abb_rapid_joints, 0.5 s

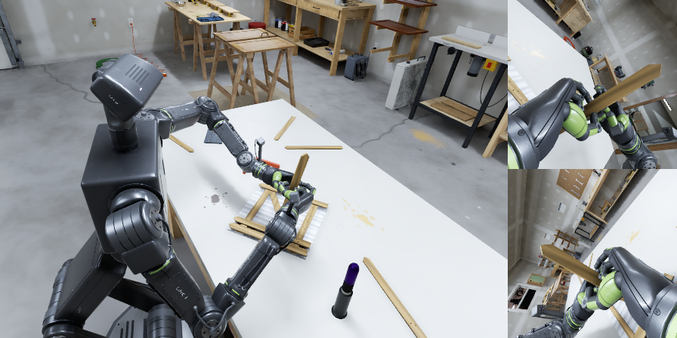R joints 22 15 -20 112 60 -47 75, 499 16 278, 0 100 5, 98 1 -21, 26, tips 16 19 107, 17 75 108, 7 43 72, -10 41 62, -21 39 57. L joints 77 48 -103 112 129 19 46, 495 -2 249, 2 -100 2, -98 -2 20, 11, tips 17 -29 106, 18 -65 107, 6 -45 62, -10 -43 56, -22 -42 51. Torso joints 400. Base. Camera 158 -773 942, 20 78 -59, 97 -23 4
T_ROB_R: MoveAbsJ [22.2,15.4,-20.2,112.3,59.6,-46.6,74.9], vmax, fine, tool0;
T_ROB_R: g_MoveTo 25.7;
T_ROB_R: Set_thumb [15.9,18.8,106.5];
T_ROB_R: Set_index [16.5,75.5,107.6];
T_ROB_R: Set_middle [6.7,43.3,72.3];
T_ROB_R: Set_ring [-9.6,40.5,61.7];
T_ROB_R: Set_little [-21.1,38.9,56.7];
T_ROB_L: MoveAbsJ [77.0,47.7,-102.6,112.3,129.5,19.4,46.4], vmax, fine, tool0;
T_ROB_L: g_MoveTo 11.4;
T_ROB_L: Set_thumb [17.3,-28.6,106.2];
T_ROB_L: Set_index [17.7,-65.1,107.0];
T_ROB_L: Set_middle [6.3,-44.9,62.5];
T_ROB_L: Set_ring [-10.0,-43.0,55.9];
T_ROB_L: Set_little [-21.5,-42.0,50.6];
Set_torso [399.9];
Set_base [0.0,0.0,0.0];

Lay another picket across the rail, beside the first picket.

T_ROB_R: MoveAbsJ [21.2,23.0,-16.4,112.3,71.0,-47.1,66.9], vmax, fine, tool0;
T_ROB_R: g_MoveTo 25.9;
T_ROB_R: Set_thumb [15.9,18.5,106.6];
T_ROB_R: Set_index [16.5,74.5,107.6];
T_ROB_R: Set_middle [6.7,43.8,73.9];
T_ROB_R: Set_ring [-9.6,40.4,66.2];
T_ROB_R: Set_little [-20.9,38.6,59.7];
T_ROB_L: MoveAbsJ [75.6,50.2,-100.3,111.2,122.9,13.8,47.1], vmax, fine, tool0;
T_ROB_L: g_MoveTo 0.0;
T_ROB_L: Set_thumb [18.2,-36.6,103.3];
T_ROB_L: Set_index [19.2,-57.5,104.0];
T_ROB_L: Set_middle [6.3,-44.6,63.1];
T_ROB_L: Set_ring [-10.2,-43.2,55.8];
T_ROB_L: Set_little [-21.2,-42.0,50.5];
